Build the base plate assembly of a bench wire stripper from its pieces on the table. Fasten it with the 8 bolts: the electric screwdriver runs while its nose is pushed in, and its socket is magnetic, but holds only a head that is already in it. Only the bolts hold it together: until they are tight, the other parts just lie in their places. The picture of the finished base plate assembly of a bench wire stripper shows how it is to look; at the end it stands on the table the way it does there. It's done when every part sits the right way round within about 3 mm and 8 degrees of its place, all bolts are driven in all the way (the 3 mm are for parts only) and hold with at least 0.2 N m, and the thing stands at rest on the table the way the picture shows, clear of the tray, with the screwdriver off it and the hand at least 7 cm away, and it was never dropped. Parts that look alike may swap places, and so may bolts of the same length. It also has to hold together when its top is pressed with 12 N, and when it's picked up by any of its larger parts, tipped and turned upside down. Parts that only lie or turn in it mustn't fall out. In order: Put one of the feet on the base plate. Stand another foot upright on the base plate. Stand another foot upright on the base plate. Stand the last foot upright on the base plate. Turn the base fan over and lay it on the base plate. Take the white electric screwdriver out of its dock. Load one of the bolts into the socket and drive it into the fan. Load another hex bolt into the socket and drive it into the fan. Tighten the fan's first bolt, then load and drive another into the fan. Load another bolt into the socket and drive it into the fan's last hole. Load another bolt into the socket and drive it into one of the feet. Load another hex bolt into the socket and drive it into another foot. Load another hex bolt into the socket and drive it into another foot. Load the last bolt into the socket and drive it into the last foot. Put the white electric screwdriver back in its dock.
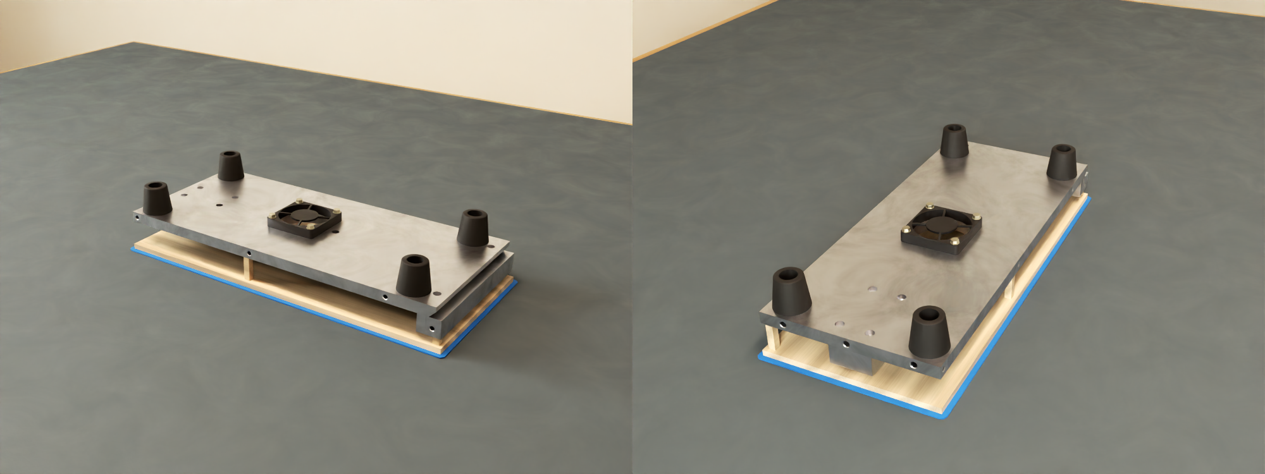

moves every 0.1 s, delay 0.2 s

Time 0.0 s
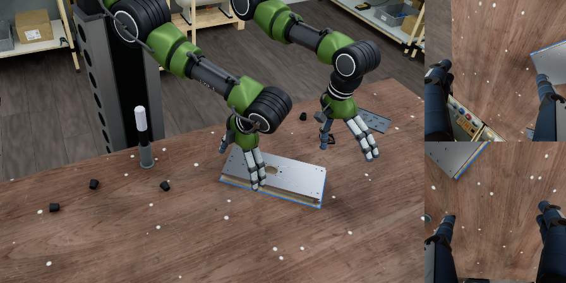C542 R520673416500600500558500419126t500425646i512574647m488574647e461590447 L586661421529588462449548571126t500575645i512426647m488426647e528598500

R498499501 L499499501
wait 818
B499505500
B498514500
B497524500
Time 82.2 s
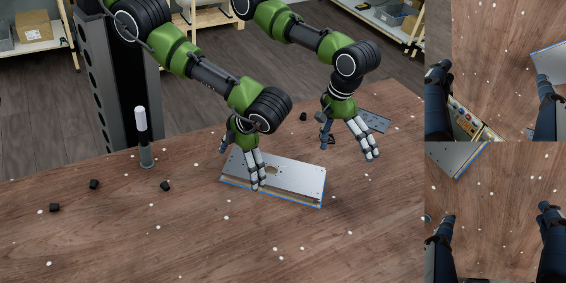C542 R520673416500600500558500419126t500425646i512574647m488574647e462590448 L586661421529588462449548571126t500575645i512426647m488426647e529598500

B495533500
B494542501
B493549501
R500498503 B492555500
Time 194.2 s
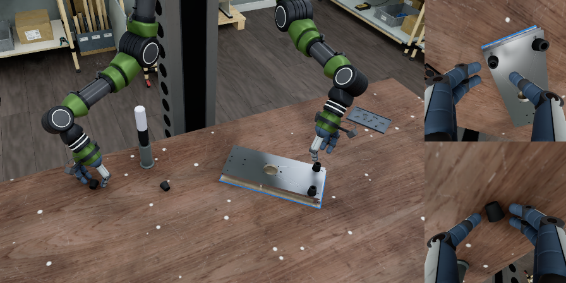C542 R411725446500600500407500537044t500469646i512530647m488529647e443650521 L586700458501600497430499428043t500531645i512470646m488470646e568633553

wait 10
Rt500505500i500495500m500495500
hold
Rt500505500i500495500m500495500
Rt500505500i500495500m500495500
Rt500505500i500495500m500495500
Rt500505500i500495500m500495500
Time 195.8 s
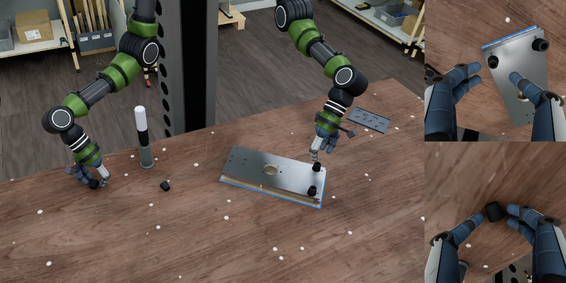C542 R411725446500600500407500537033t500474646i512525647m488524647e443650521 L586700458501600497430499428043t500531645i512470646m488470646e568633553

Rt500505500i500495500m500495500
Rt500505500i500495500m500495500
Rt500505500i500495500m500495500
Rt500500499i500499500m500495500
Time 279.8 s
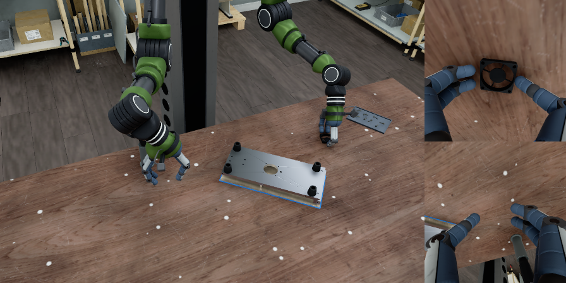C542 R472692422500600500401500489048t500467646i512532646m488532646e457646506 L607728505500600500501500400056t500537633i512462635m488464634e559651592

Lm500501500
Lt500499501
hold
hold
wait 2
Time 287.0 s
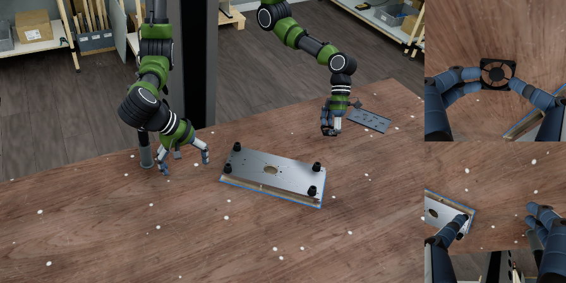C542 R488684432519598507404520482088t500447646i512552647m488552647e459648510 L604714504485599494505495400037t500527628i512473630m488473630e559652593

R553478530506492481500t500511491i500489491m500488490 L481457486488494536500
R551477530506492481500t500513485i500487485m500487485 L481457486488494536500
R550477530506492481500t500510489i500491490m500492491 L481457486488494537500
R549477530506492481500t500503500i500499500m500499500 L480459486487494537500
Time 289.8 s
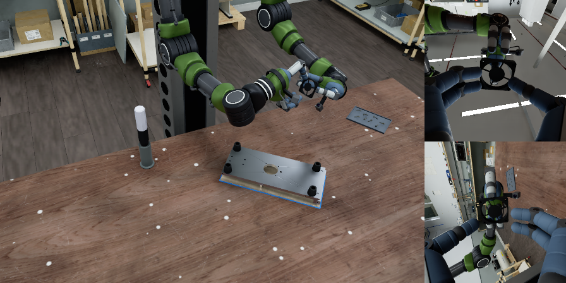C542 R566653476576540552471592472044t500469629i512530631m488530630e474648517 L572655481424461449558493419036t500527628i512474630m488473630e558652592

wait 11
Li500504499
hold
hold
hold
hold
hold
hold
hold
R502501503
R506503507500501499500
R510505509
R511506510
R510505508
R509504507
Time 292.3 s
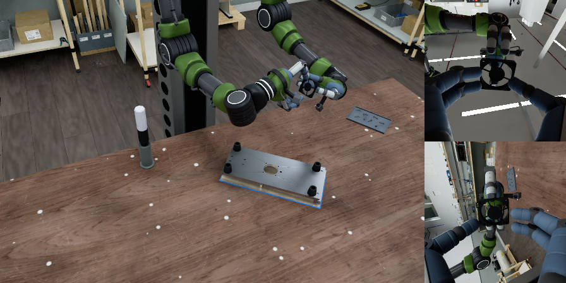C542 R568654477576539552471592473044t500469629i512530631m488530630e474649518 L572655481424461449558493419036t500527628i512474630m488473630e558652592

R506502505
hold
hold
hold
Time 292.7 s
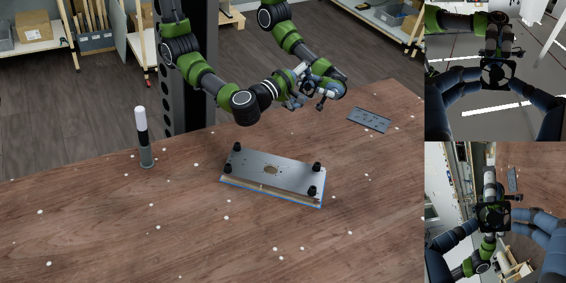C542 R571656480576539551471592473044t500469629i512530631m488530630e475649518 L572655481424461449558493419036t500527628i512474630m488473630e558652592

hold
hold
hold
hold
hold
hold
R500499501
hold
hold
R500500501
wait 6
Lm500504500
Rt500498500i500502500m500502500
Rt500497500
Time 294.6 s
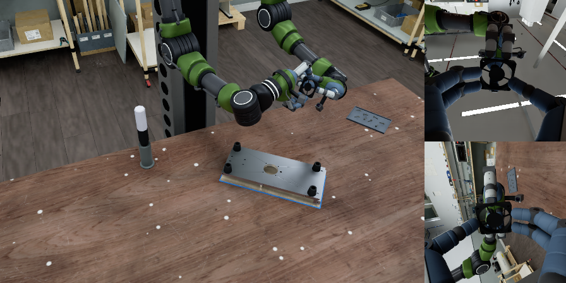C542 R572656480576539551471592473044t500469629i512530631m488530630e475649518 L572655481424461449558493419036t500527628i512474630m488474631e558652592

Ri500502500
hold
Rt500500501
R499498501 Lt500496499
Rt500501500 Lm500504498
Rt500504499i500498500m500498500
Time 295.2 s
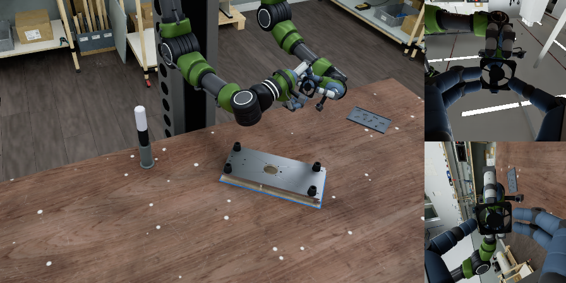C542 R572656480576539551471592473049t500466630i512532631m488532630e475649518 L572655481424461449558493419036t500527628i512474630m488474631e558652592

R499499500t500506497i500496499m500496499
Rt500506498m500496499 Lm500503499
Ri500496499m500496499
hold
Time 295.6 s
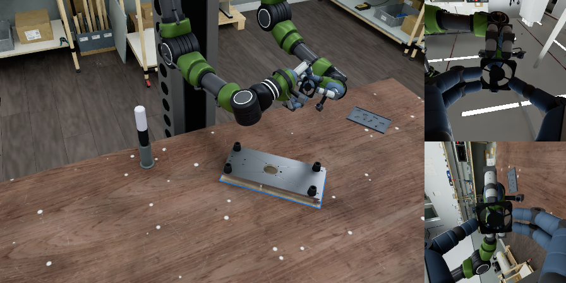C542 R571655480576539551471592473042t500470628i512530631m488530630e475649518 L572655481424461449558493419036t500527629i512474630m488474631e558652592

Rt500502500
Rt500502500i500497500m500497500
Rt500503500m500497500
Ri500496499m500496499
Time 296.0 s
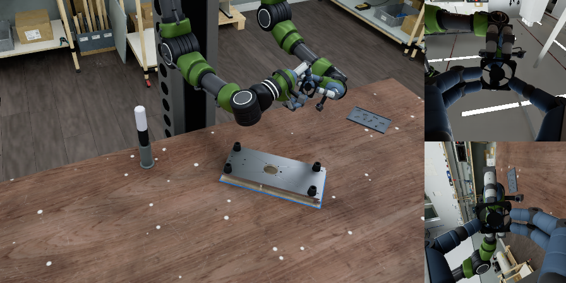C542 R571655480576539551471592473037t500474628i512528630m488528630e475649518 L572655481424461449558493419036t500527629i512474630m488474631e558652592

Rt500504499m500496499
hold
hold
hold
hold
hold
Lt500495498
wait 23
Lt500498499i500502499m500502499
Lt500501500i500501500m500501500
Lt500502500i500498500m500498500
Lt500503500i500497500m500497500
hold
Li500498500m500498500
R495498499 L503501503t500501500
R488494494500500501500 L511504508
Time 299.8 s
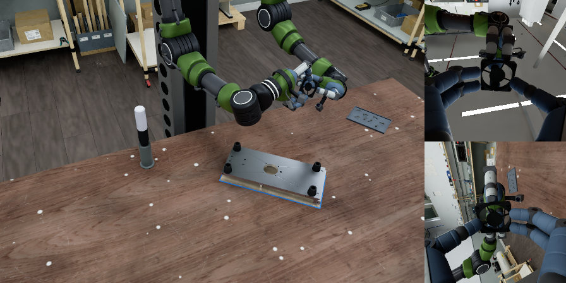C542 R571655480576539551471592473037t500473628i512528630m488527630e475649518 L572655481424461449558493419041t500530629i512472630m488472631e558652592

R482499490499504505500m500496499 L518508512499501496500i500499500m500499500
R480512487499509513500 L522509514499503491500t500500501
R481527486498515520500 L520510513499506483500
R483538486498518525500 L516508510500510475500t500500501
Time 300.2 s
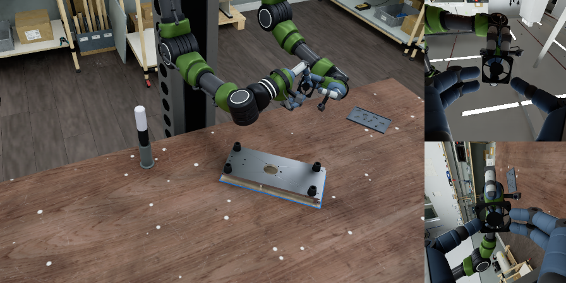C542 R568655477576542549468591473037t500473629i512528630m488527630e473649519 L576657483423462449558492419042t500530629i512471630m488471631e560651591

R484543486498520528500 L512507508500512469500
R485543485498521529500 L510506506499513466500
R485543485497522530500 L508506506499513465500
R486544486497522530500m500496499 L508506506499514464500
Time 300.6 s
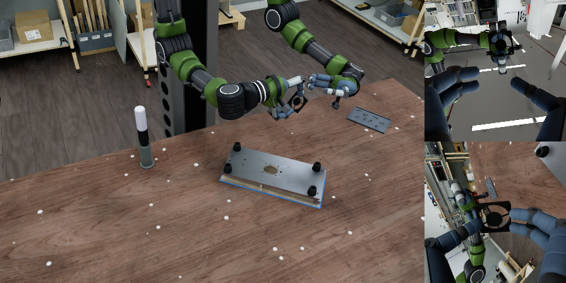C542 R562668472569564534439577481037t500473629i512527630m488527630e469651525 L581661487410486458544477413043t500530630i512471630m488470631e568649586

R486544487497522530500 L507506506500514464500
R487543486497522530500 L507505506500513464500
R487543486497521530500 L507505506499513465500
R487543485496521530500 L506505506499513465500
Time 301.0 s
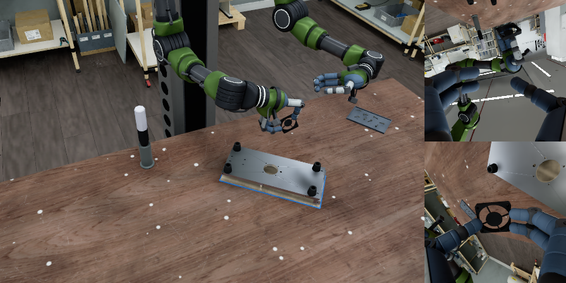C542 R558682467552583518416554495037t500473629i512527630m488527630e467652529 L583664489406519471521465409043t500530630i512470630m488470631e572647583

R486544485496521530500t500505498 L506505505499514465500
R486544486496522529500 L505505505500513464500
R488541489497518525500 L505506506500513464500
R492536493497512517500 L504506506499513465500
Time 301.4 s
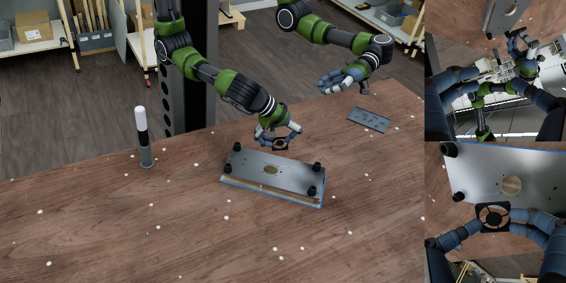C542 R553699461519598505403518519037t500473628i512527630m488527630e471652528 L586667491421560485489462408043t500530630i512470630m488470631e574645579

R496527497498506509500 L504507507499514465500
R497515499499503504500 L504507507499514465500
L504507507500513465500
R499501501 L504507506500513465500
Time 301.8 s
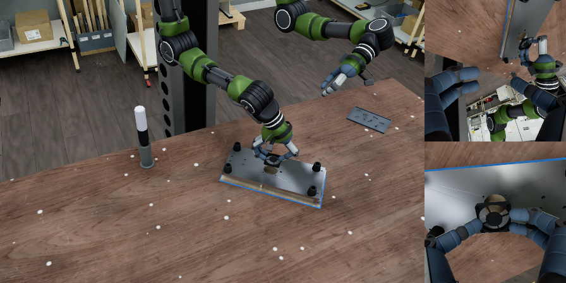C542 R550711458501600501405500532036t500474628i512527630m488527630e474651527 L589670493450587495461473412043t500530630i512470630m488470631e571646578

L503506506499512468500
L503506505499510473500
Ri500496500 L502504504499507481500
L501502503500504489500
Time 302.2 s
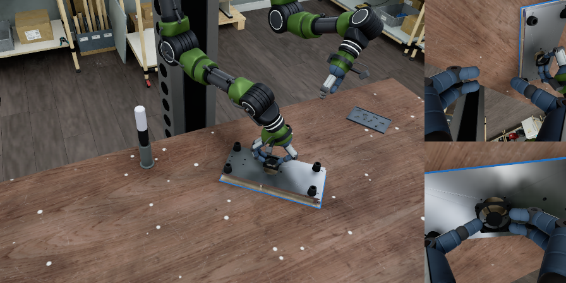C542 R550712458500600501405500533036t500474628i512527630m488526630e474651527 L591673495487599500442492419043t500530630i512470630m488470631e565647579

L500500502
Ri500496499m500496499
hold
hold
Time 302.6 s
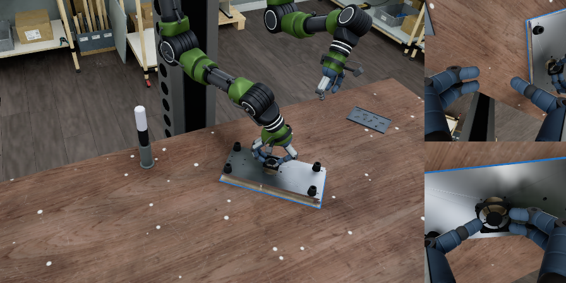C542 R550712458500600501405500533036t500474628i512527631m488526630e474651527 L592674496500600500437500422043t500530630i512470630m488470631e563648580

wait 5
Ri500496498
hold
hold
hold
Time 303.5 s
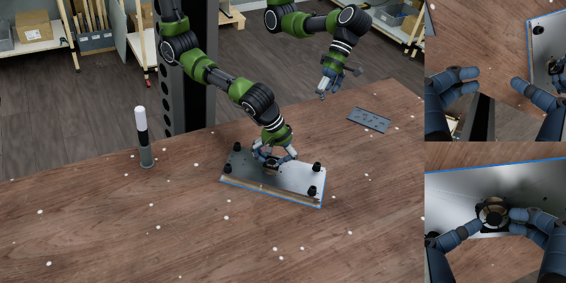C542 R550712458500600501405500533036t500474628i512527631m488526630e474651527 L592674496500600500437500422043t500530630i512470630m488470631e563648580

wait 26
R499500500
R499506500499499500500
R499511499t500505499
R500513500
R500511500
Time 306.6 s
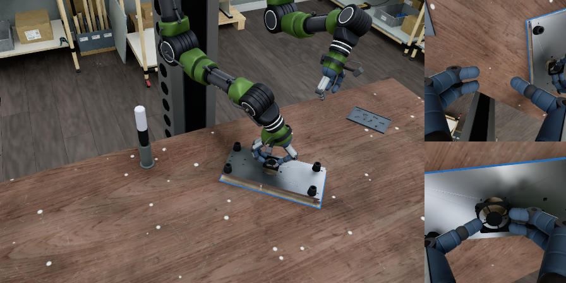C542 R550713458500600500405500532036t500474628i512527631m488526630e474651527 L592674496500600500437500422043t500530630i512470630m488470631e563648580

R500508501i500495498
R500506501t500505498
R500505501499500500500
hold
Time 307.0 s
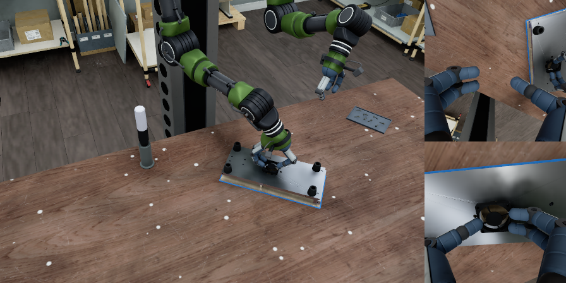C542 R550717458500600500405500532035t500474629i512527631m488525630e474651526 L592674496500600500437500422043t500530630i512470630m488470631e563648580

R499502500
hold
hold
R499500501
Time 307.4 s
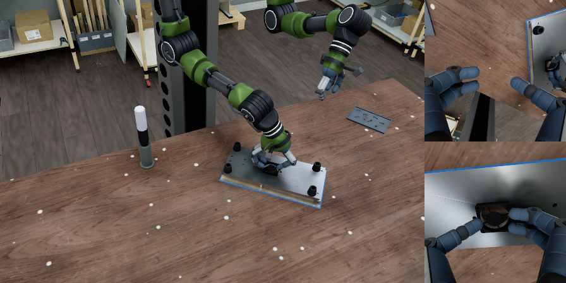C542 R550718458500600499405500532035t500474629i512527631m488525630e474651526 L592674496500600500437500422043t500530630i512470630m488470631e563648580

hold
Rm500497500
hold
hold
hold
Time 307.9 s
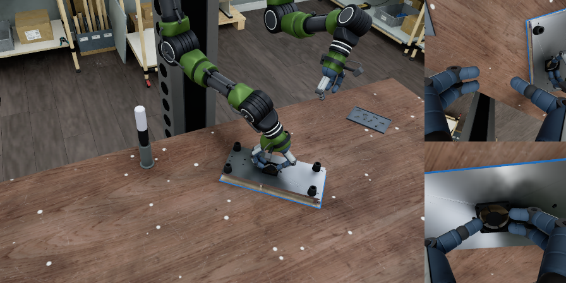C542 R550718458500600499405500532035t500474629i512527631m488525630e474651526 L592674496500600500437500422043t500530630i512470630m488470631e563648580

hold
Rm500498500
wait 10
Rt500505497
hold
hold
hold
hold
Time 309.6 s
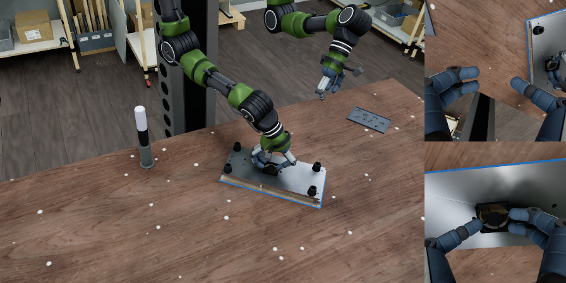C542 R550718458500600499405500532035t500474628i512527631m488525630e474651526 L592674496500600500437500422043t500530630i512471630m488470631e563648580

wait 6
R500500501500500499500
R499500501500501499500
hold
hold
hold
hold
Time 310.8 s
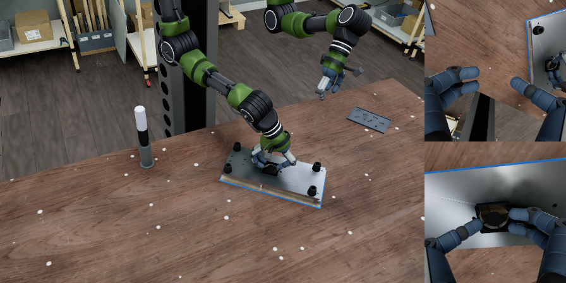C542 R550718458500600499405501533035t500474628i512527631m488525630e474651527 L592674496500600500437500422043t500530630i512470630m488470631e563648580

hold
hold
hold
Rm500499501
hold
hold
hold
hold
hold
hold
Ri500494497
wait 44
Rt500505498
Rt500502499i500498499
Rt500499500i500501500m500501500
Rt500498500i500502500m500502500
R500500501t500497500i500503500m500503500
R500500501t500498500i500502500
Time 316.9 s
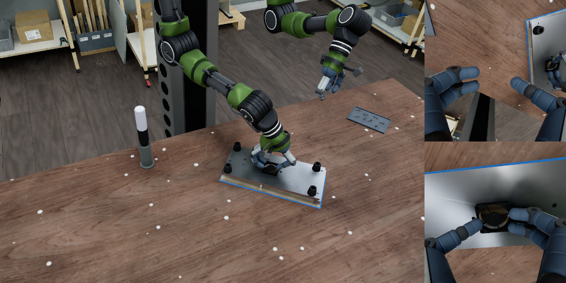C542 R549718458500600499405500533036t500473628i512527631m488525630e474651527 L592674496500600500437500422043t500530630i512470630m488470631e563648580

hold
R499494501m500502501
R499485501m500502501
R499476500m500503501
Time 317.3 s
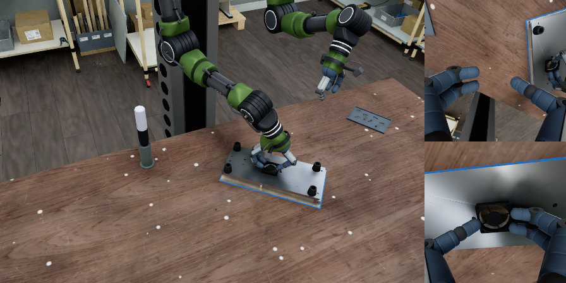C542 R550718458500600499405501533040t500471628i512529631m488527630e474651527 L592674496500600500437500422043t500530630i512470630m488470631e563648580

R500472500t500499501m500502500
R503475507500496500500m500501500
R507480517501490501500
R510487524501486501500
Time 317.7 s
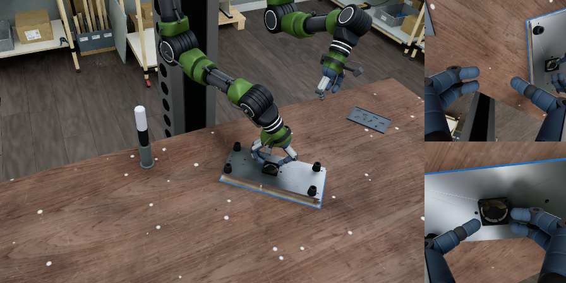C542 R550711458501600499405501533042t500471629i512529631m488529631e473651527 L592674496500600500437500422043t500530630i512470630m488470631e563648580

R510492525501486501500
R507495519501490500500
hold
R501498504
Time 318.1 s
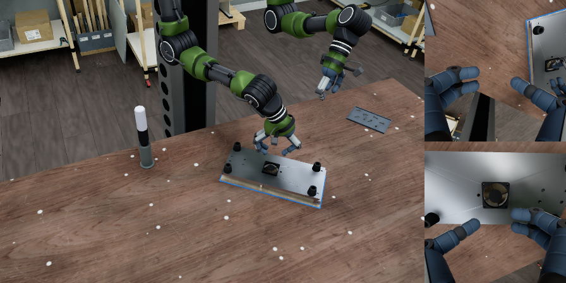C542 R553707465499600500402499519042t500470629i512529631m488529631e473651529 L592674496500600500437500422043t500530630i512470630m488470631e563648580

hold
hold
hold
hold
hold
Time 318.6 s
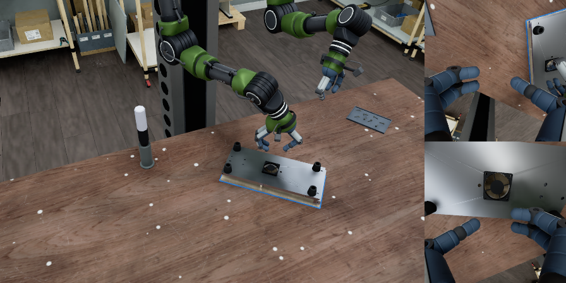C542 R553707467500600501401500516042t500470629i512529631m488529631e473651529 L592674496500600500437500422043t500530630i512470630m488470631e563648580

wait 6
R500498501 L499498501
R500492501e501492499 L499492501e500492499
R500483501e501483499 L500483501e500483499
R499475501e501474499 L500475500e500474499
R499473501e501471499 L500472501e500471499
R499475501e501474499 L499475501e500474499
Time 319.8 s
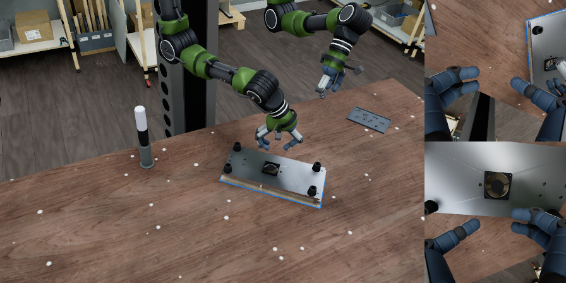C542 R553703467500600501401500516042t500470629i512529631m488529631e473647529 L592670496500600500437500422043t500530630i512470630m488470631e563644580

R499482501 L499482501
hold
hold
hold
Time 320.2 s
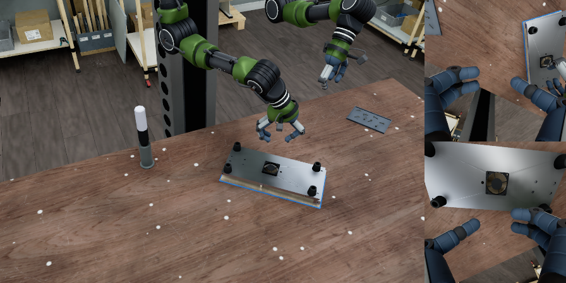C542 R553696467500600501401500516042t500470629i512529631m488529631e473641529 L592663496500600500437500422043t500530630i512470630m488470631e563637580

R500499500
hold
hold
hold
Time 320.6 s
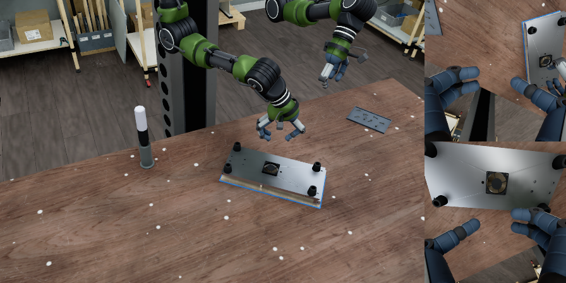C542 R553695467500600501401500516042t500470629i512529631m488529631e473641529 L592663496500600500437500422043t500530630i512470630m488470631e563637580

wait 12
B500502500
B502509500
B504520500
B506532500
R504499503 B508543500
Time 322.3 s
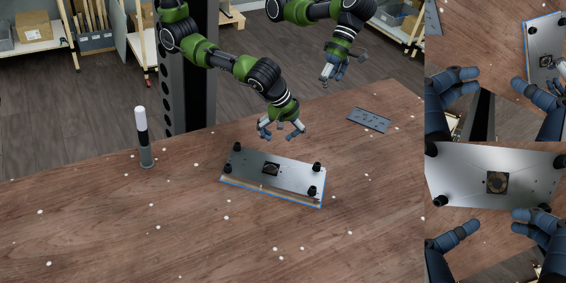C542 R555695467500600501401500516042t500470629i512529631m488529631e477641531 L593662496500600500437501422043t500530630i512471630m488470631e567637582

B510552501
B511558501
B512561501
B512562500
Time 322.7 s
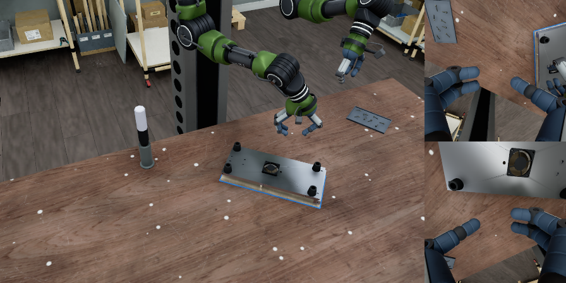C542 R570695475500600501401500516042t500470629i512529631m488529631e491641537 L609663504500600500437500422043t500530630i512471630m488470631e581637588

B511561500
B510557500
B510550501
B508542501
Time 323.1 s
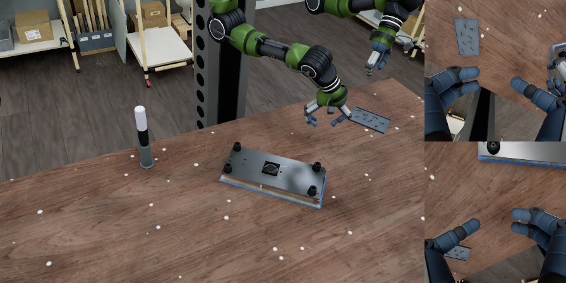C542 R598695488500600501401500516042t500470629i512529631m488529631e520641552 L637663517500600500438500422043t500530630i512470630m488470631e611637603

B506532500
B504520500
hold
hold
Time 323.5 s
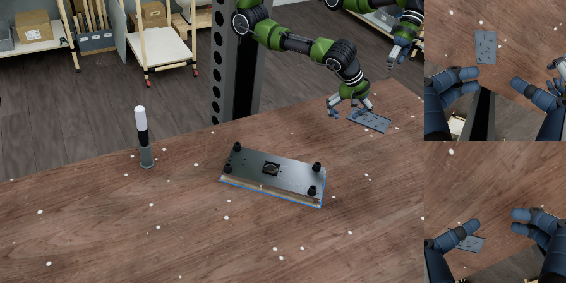C542 R614695496499600500401499516042t500470629i512529631m488529631e534641558 L653663525499600500438500422043t500530630i512470630m488470631e624637609

hold
hold
hold
hold
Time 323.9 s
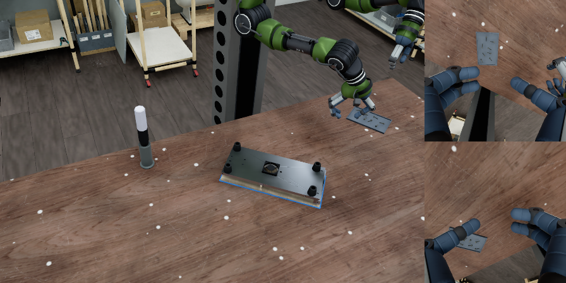C542 R614695496500600501401500516042t500470629i512529631m488529631e534641558 L652662525500600500438500422043t500530630i512471630m488470631e624637609

hold
hold
hold
hold
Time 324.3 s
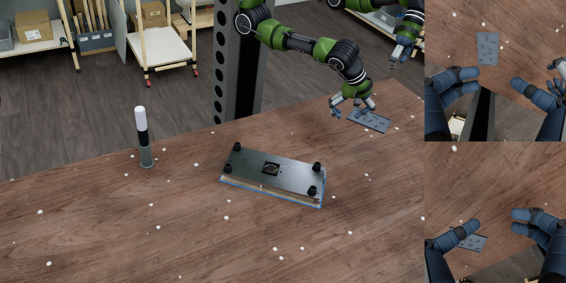C542 R615695496500600501401500516042t500470629i512529631m488529631e534641558 L653663525500600500438500422043t500530630i512470630m488470631e624637609

hold
hold
hold
hold
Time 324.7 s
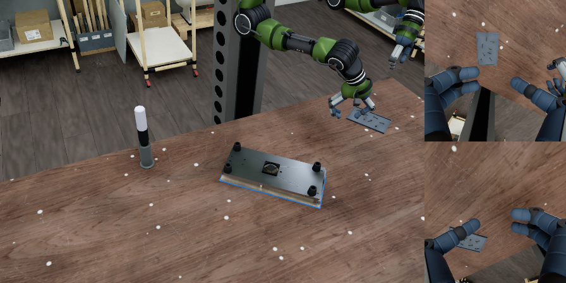C542 R614695496500600501401500516042t500470629i512529631m488529631e534641558 L653663525500600500438500422043t500530630i512470630m488470631e624637609

hold
hold
hold
hold
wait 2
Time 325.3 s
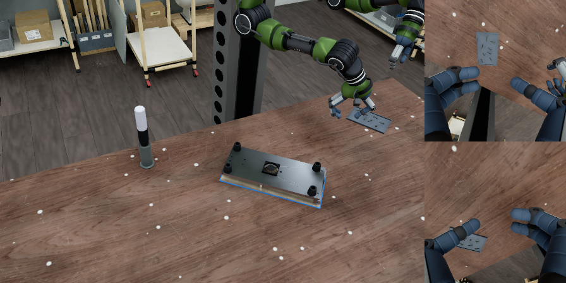C542 R614695496500600501401500516042t500470629i512529631m488529631e534641558 L653663525500600500438500422043t500530630i512470630m488470631e624637609

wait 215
Rt500494506i500505505m500505505
Rt500480515i500519514m500519514
Rt500465516i500534516m500534516
Rt500466510i500537509m500536509
Ri500524502m500524502
Rt500488499i500511499m500511499
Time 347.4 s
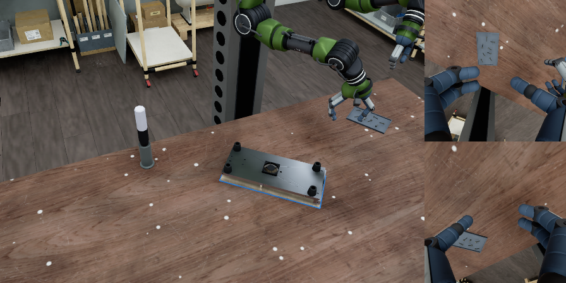C542 R614695496500600501401500516097t500443646i512557647m488557647e534641558 L653663525500600500438500422043t500530630i512470630m488470631e624637609

hold
hold
hold
hold
